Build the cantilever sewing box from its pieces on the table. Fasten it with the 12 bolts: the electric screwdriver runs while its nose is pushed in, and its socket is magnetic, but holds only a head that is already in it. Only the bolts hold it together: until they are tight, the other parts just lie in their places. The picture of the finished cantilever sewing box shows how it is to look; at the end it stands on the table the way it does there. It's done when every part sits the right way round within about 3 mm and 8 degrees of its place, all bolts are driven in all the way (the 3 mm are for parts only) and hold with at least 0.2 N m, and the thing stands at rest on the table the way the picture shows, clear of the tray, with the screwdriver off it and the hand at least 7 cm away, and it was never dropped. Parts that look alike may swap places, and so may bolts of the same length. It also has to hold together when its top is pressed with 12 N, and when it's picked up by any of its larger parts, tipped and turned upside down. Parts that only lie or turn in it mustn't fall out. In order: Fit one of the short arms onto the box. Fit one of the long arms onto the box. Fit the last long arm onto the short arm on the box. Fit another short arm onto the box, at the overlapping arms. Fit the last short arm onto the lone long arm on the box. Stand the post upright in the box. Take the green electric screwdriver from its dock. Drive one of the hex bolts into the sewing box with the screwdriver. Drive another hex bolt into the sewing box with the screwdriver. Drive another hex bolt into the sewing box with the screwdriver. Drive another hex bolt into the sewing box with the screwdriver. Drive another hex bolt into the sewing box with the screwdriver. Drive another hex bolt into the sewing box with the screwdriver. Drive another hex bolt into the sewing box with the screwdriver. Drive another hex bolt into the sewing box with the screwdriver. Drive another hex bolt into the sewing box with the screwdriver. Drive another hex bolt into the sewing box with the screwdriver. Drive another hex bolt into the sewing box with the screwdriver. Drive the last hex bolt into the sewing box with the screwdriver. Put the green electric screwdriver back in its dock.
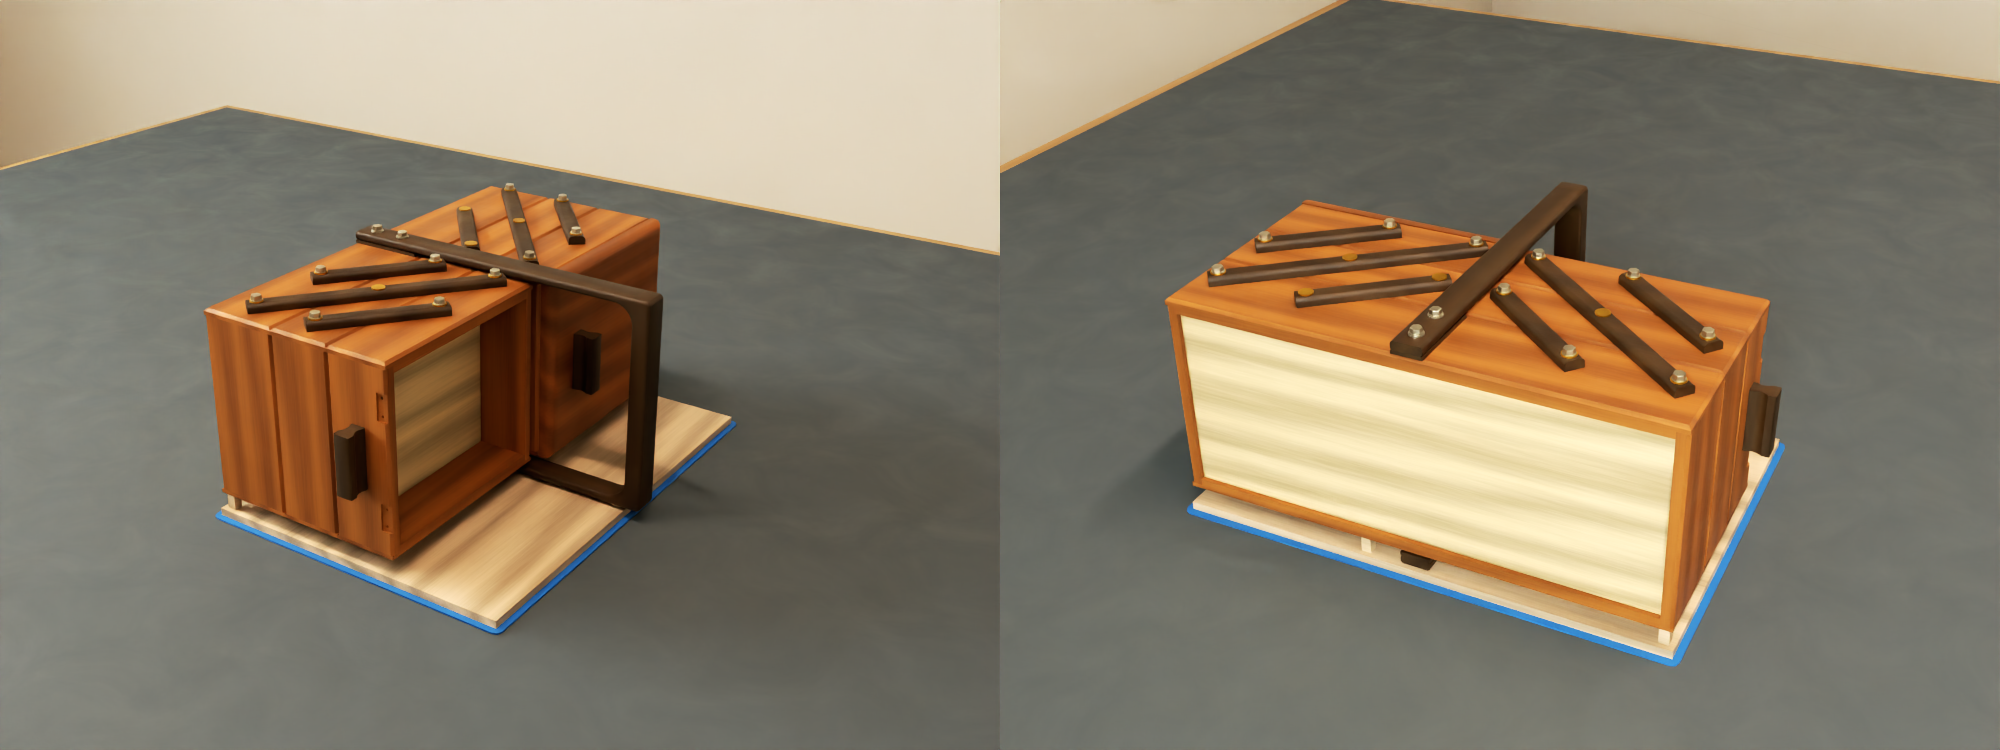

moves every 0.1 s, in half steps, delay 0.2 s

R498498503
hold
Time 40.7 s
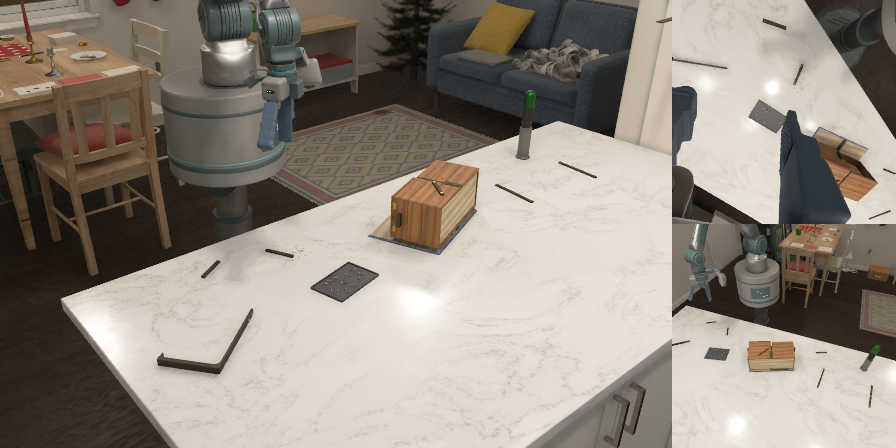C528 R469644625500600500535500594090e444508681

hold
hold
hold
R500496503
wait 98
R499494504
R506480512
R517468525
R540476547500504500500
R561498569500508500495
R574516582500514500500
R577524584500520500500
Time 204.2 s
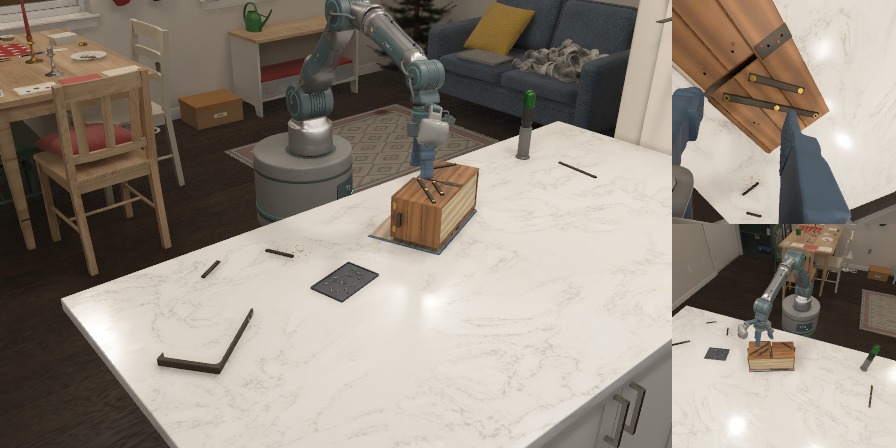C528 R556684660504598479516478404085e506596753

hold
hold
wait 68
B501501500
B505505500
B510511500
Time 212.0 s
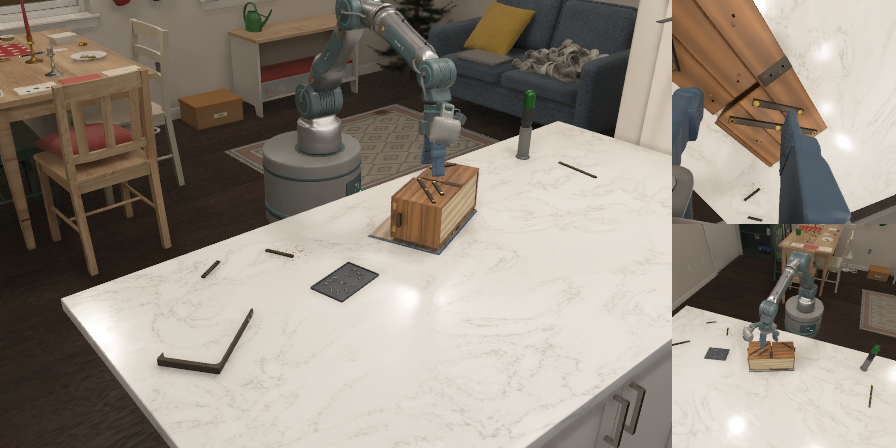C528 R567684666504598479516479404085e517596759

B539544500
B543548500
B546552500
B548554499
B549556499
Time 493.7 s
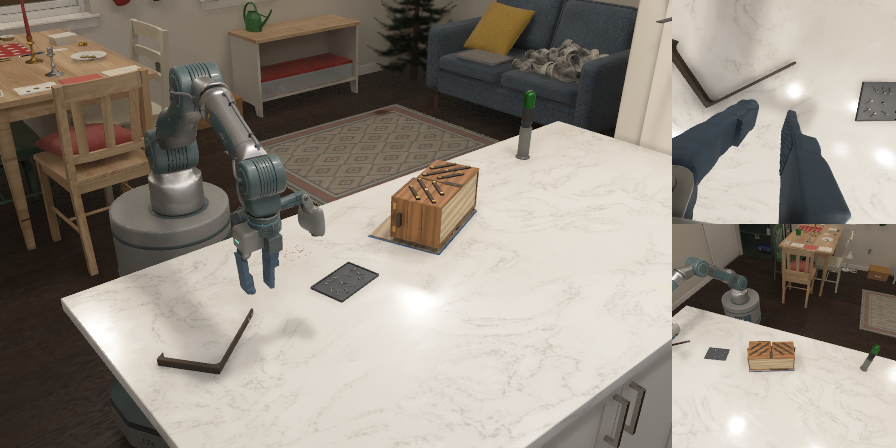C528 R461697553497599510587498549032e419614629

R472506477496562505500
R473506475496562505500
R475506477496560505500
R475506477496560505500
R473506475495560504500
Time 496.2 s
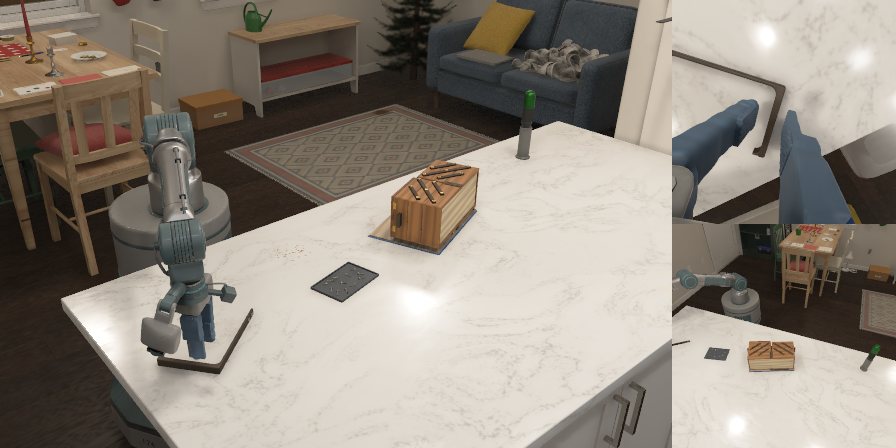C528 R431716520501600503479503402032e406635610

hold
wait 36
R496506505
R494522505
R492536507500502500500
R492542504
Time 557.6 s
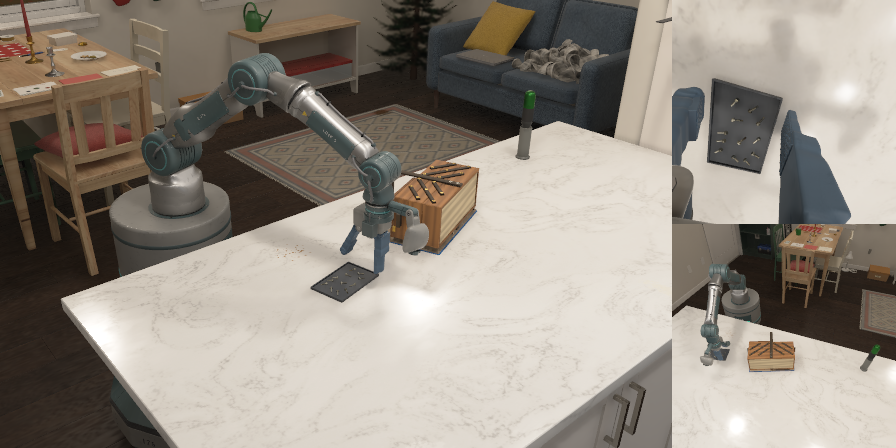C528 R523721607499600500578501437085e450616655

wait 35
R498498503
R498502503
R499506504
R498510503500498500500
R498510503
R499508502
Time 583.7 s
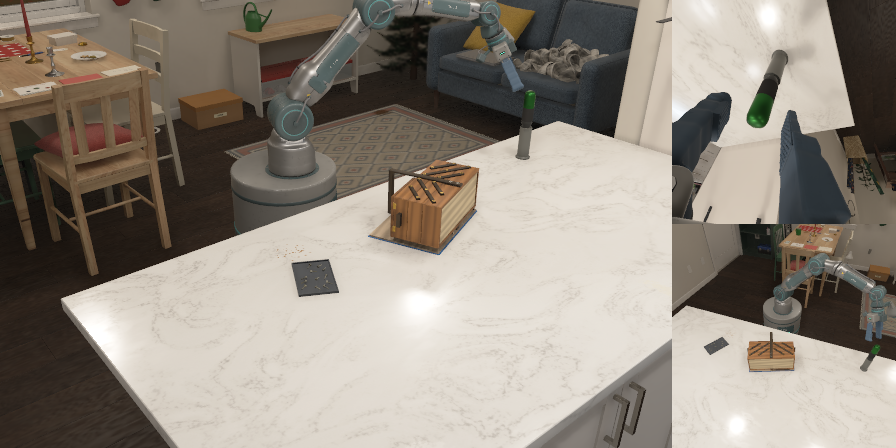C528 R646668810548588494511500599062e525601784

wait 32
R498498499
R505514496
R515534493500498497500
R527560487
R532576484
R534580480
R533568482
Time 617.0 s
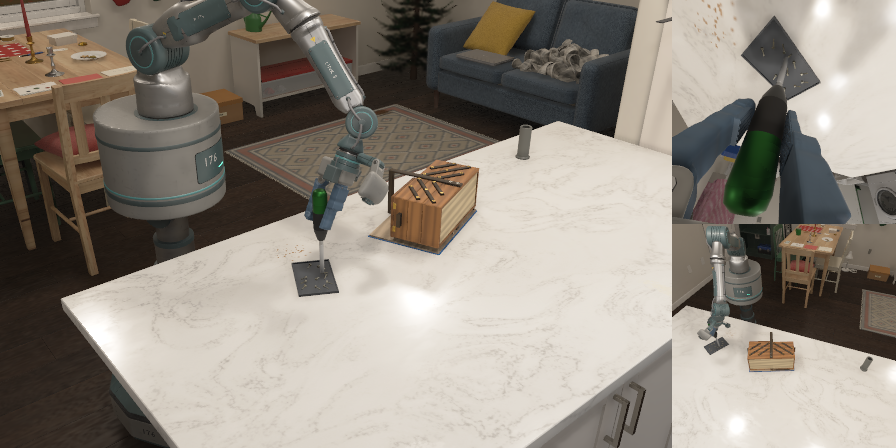C528 R490691607466589469569501427036e456563662

R455508460541520478500
R446514458544520470500
R442522457542520464500
R438530462541522458500
R435536474538522456500
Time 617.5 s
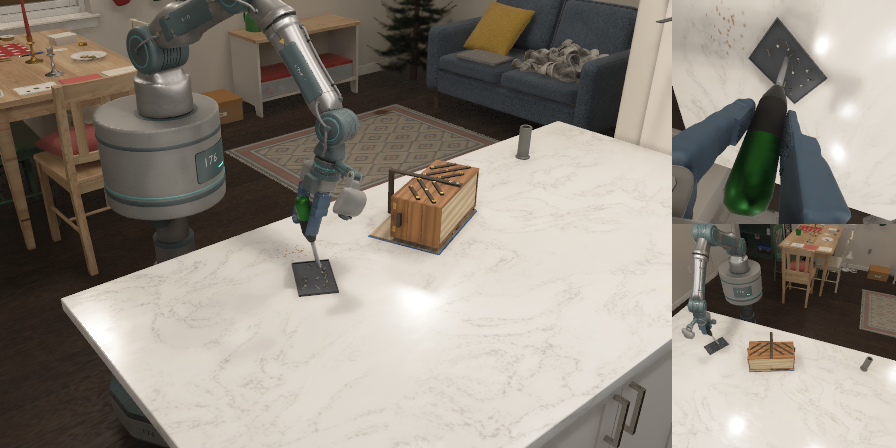C528 R480692598481598502559513420036e441563644

R433538483533522452500
R433538493528524451500
R436540503523526452500
R440538511517528453500
R443536520510530455500
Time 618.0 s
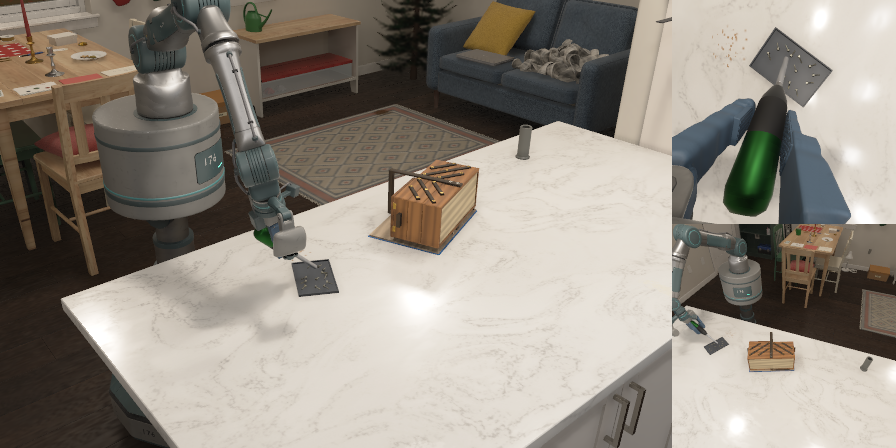C528 R465702593523593530548516414036e420569626

R448528527504532461500
R455524534499532467500
R463516537493530475500
R472514534490526483500
R488516526492516491500
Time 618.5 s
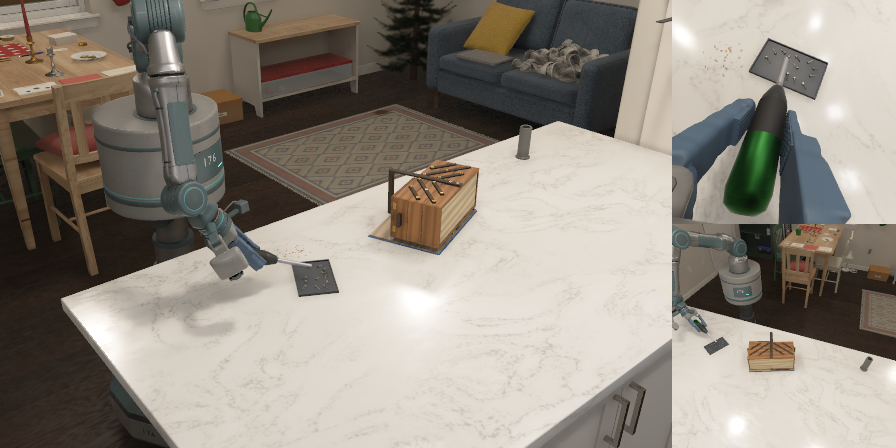C528 R452711598560577523528506404036e403573618

R503520517497508498500
R505512506500502500500
hold
hold
hold
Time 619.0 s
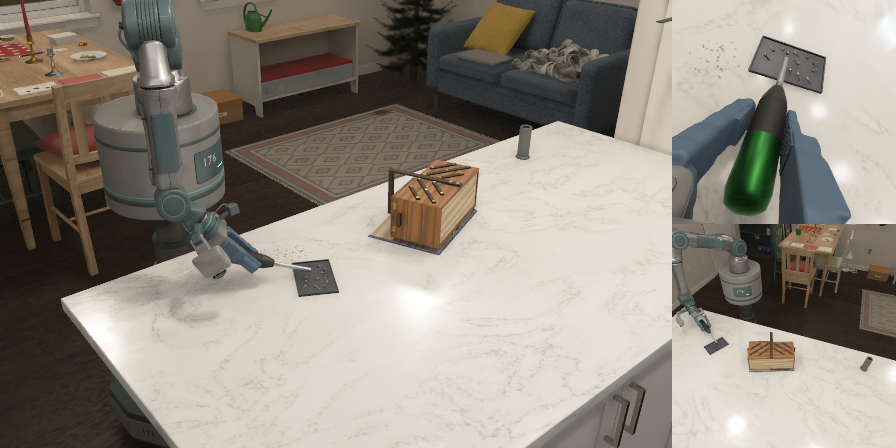C528 R451715602566574512518500402036e402575617

hold
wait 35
R502498504
R511502505
R520508507
R524510508
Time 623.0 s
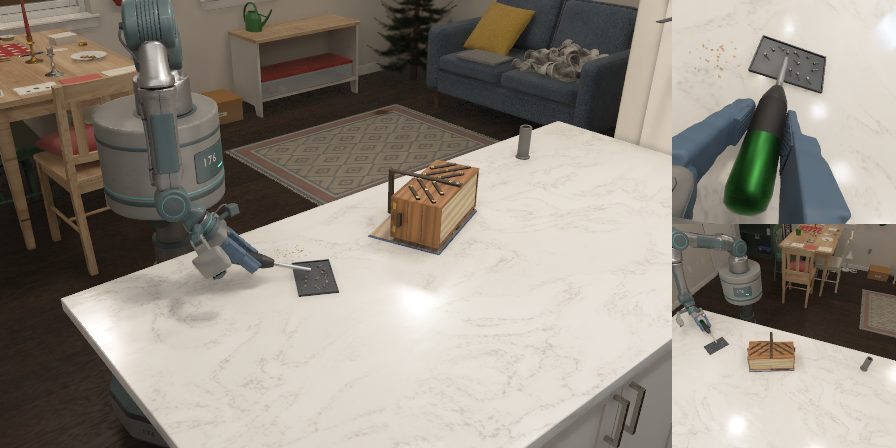C528 R451716602566574512518500402036e403576617

R522508507
R521502505
R520498507
R518496506500500500500
R515496506
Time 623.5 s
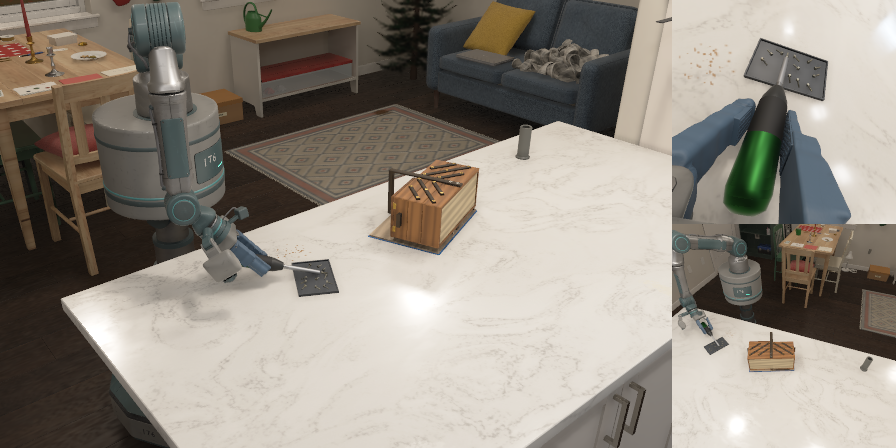C528 R457718603567573513518500402036e407578617

R509496504
hold
hold
hold
hold
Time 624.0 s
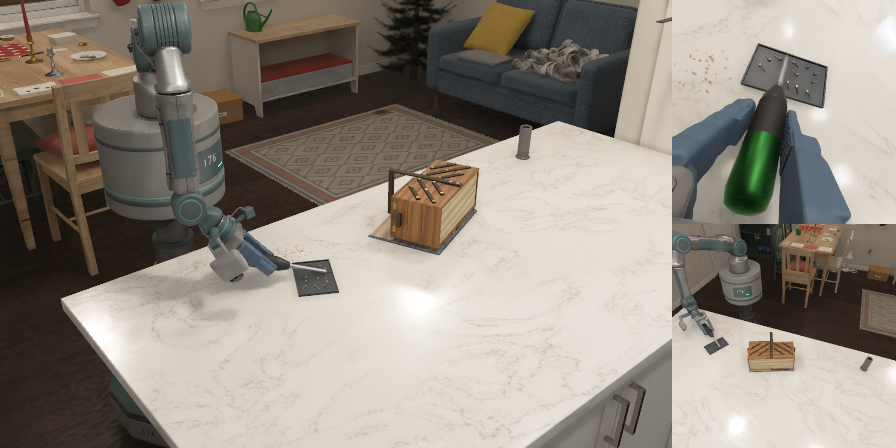C528 R460718604567574513518500402036e409578618

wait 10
R499496504
hold
R499496504
hold
R500498503
R500500503
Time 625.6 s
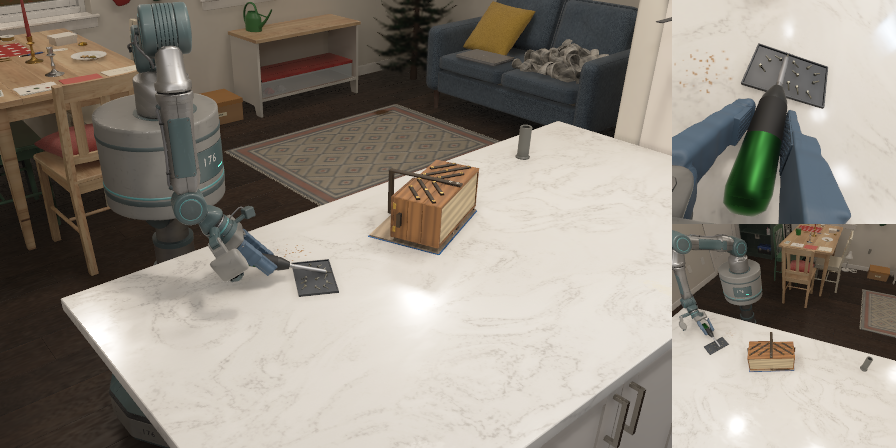C528 R460718604567574513518500402036e409578618

R502502504
R503502502
R503502502
hold
R503500502
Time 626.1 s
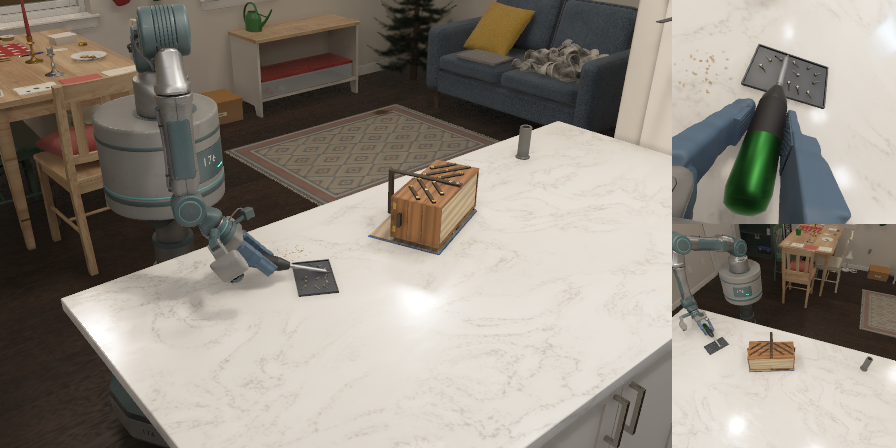C528 R460718604567573513518501402036e409579617

hold
R503500502
R503500502
R505500504
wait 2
R503500502
hold
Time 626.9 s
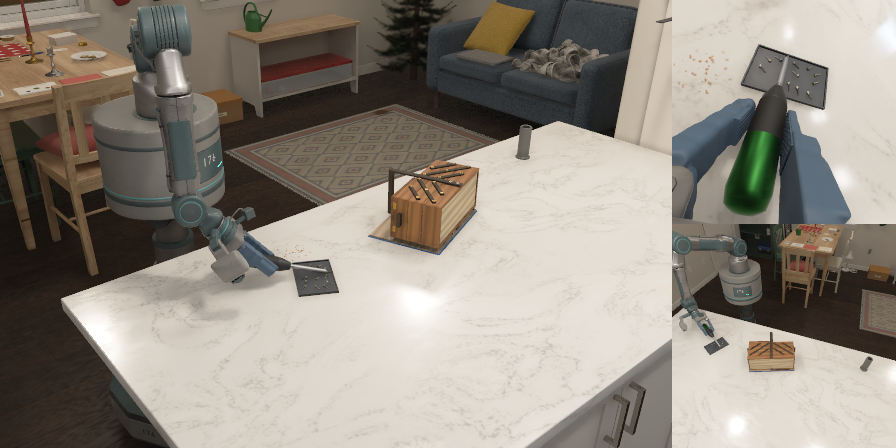C528 R460719604567573513518501402036e409579618

R504502501
hold
hold
R505500504
hold
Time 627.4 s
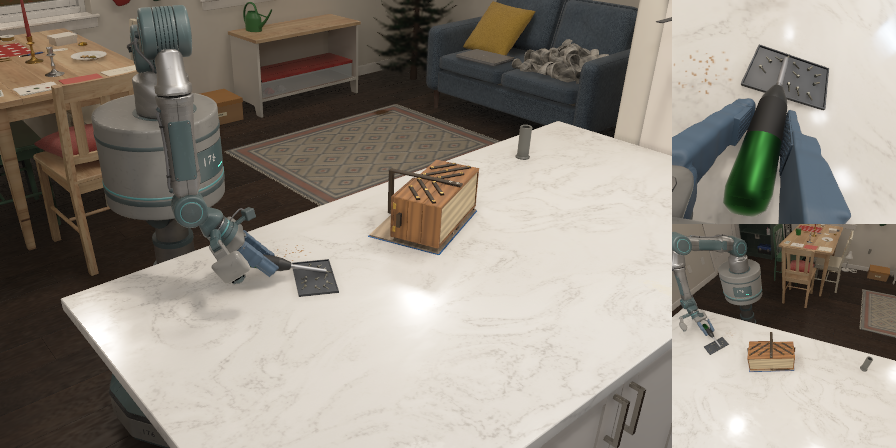C528 R460719604568572514519501402036e409580617

hold
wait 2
R503500502498502503500
hold
hold
R504502501
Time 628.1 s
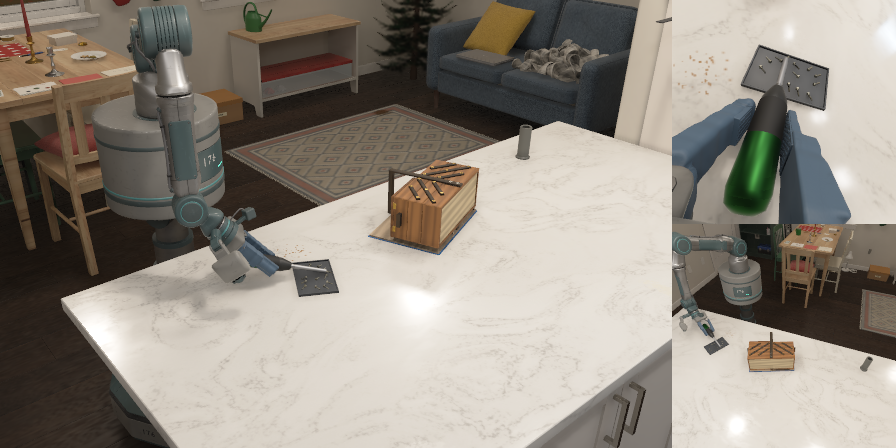C528 R461719604567573513519500402036e410579618

hold
hold
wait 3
R503500502
R497492500
R488482499
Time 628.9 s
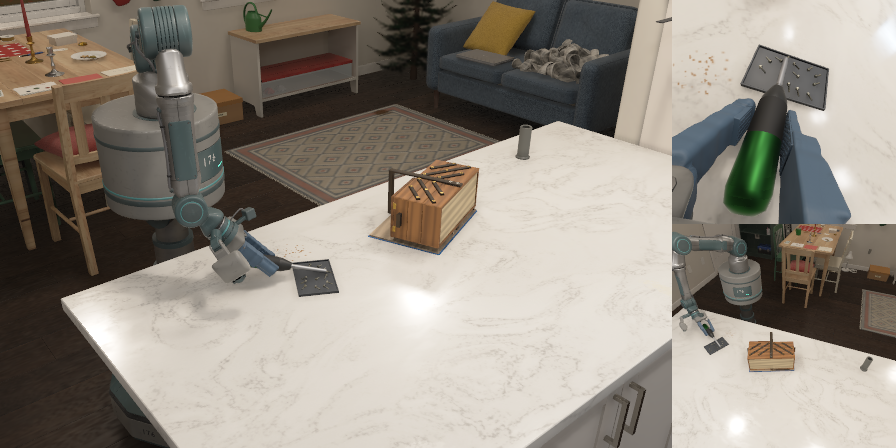C528 R461719604568573513519501402036e410580618

R475474497
R464474496
R455480494
R458486494
R472492497
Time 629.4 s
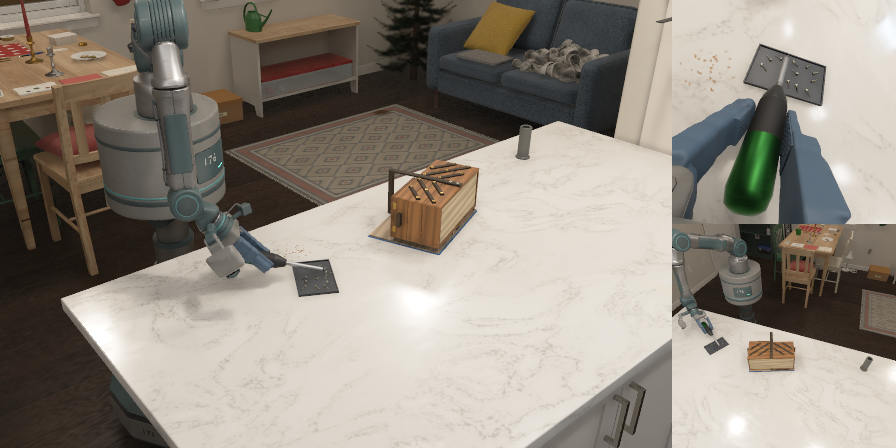C528 R456715603566574512518500402036e405575618

hold
R498496503
hold
hold
hold
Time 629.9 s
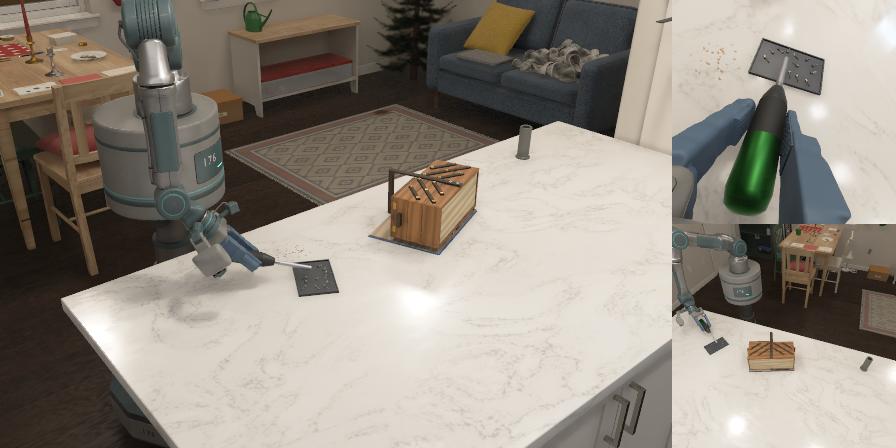C528 R451714602566574512518500402036e402574617

hold
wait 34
R500488500504498501500
R505476496509496502500
R513470489514490505500
R519476484517484510500
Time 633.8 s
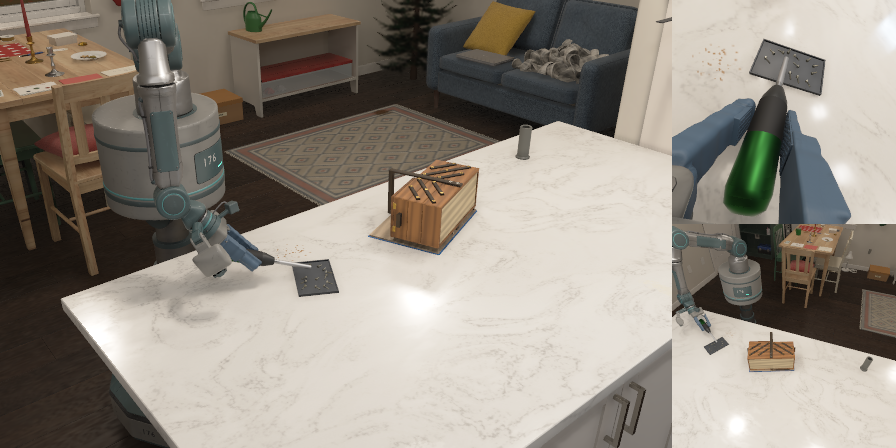C528 R451712602566574515519503402036e402573618

R523478479519480519500
R525474479515478526500
R533464482508476533500
R541458485503476540500
R547454490497478545500
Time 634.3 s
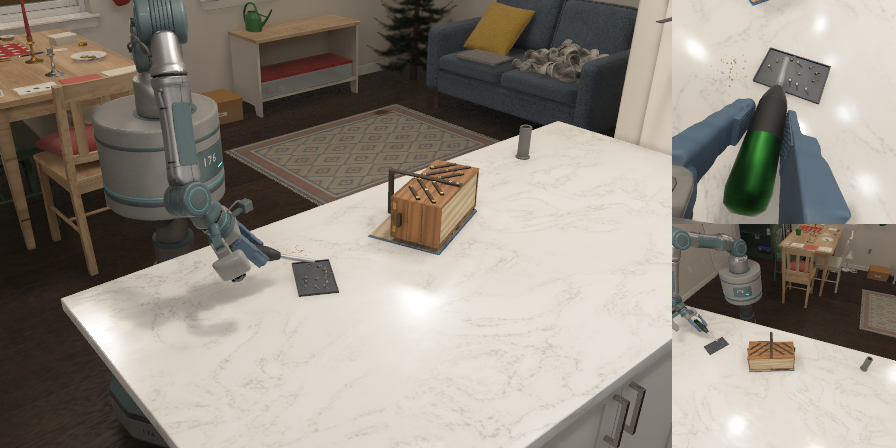C528 R457707597547581536534521408036e410573620

R550452497489478549500
R555448506481480550500
R560444517474482553500
R563446526468484554500
R562450533463484550500
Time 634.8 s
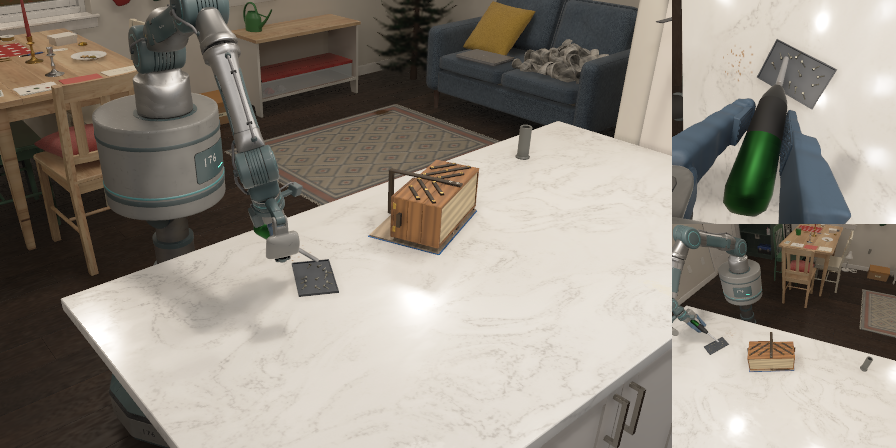C528 R470696596503595530539527412036e430566633

R560458544458484546500
R558464550456484542500
R550472554457486535500
R541480552462486529500
R528494546470488520500
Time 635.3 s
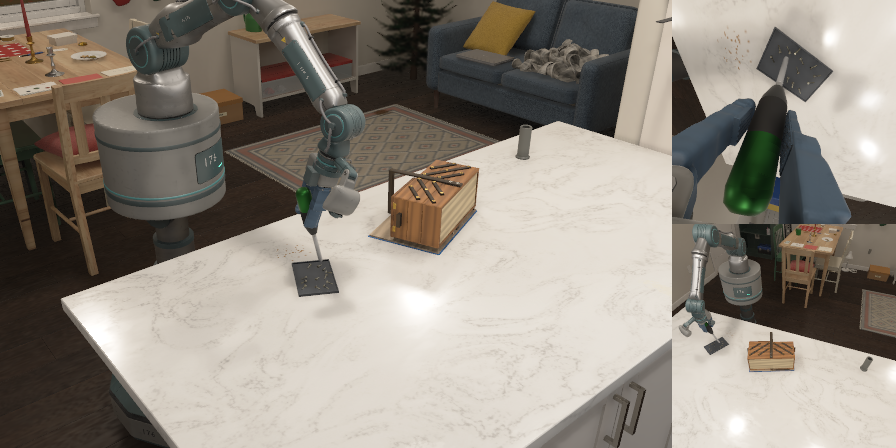C528 R485686605464593493543510410036e451563655

R518506533481492513500
R509510519491496506500
R501504508
R498498503500500500500
hold
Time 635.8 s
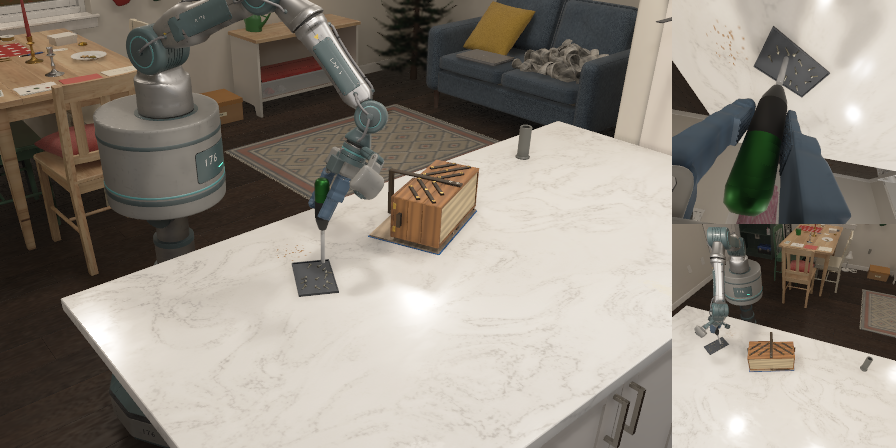C528 R490687612456586476548500412036e458566663

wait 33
R500496503
R504500498
R506506492
R507512488
R505514489
